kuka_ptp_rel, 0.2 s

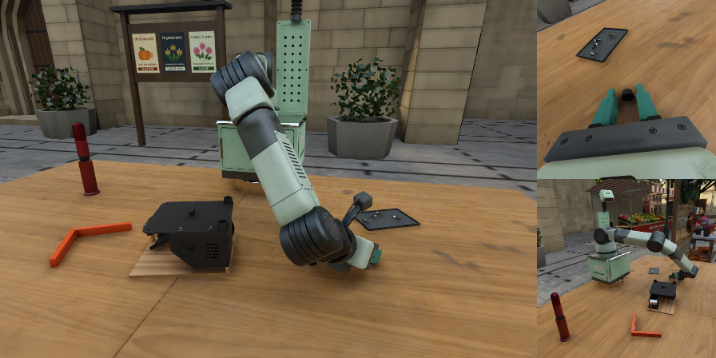R joints -9 90 31 56 14 75 46, 382 311 19, -73 47 -50, 55 84 0, 34. Camera 934 229 353, -92 -21 -32, -22 97 0

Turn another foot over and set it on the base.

PTP_REL {A1 0.10, A2 -3.27, A3 -0.14, A4 5.21, A5 -2.25, A6 -5.93, A7 1.28}
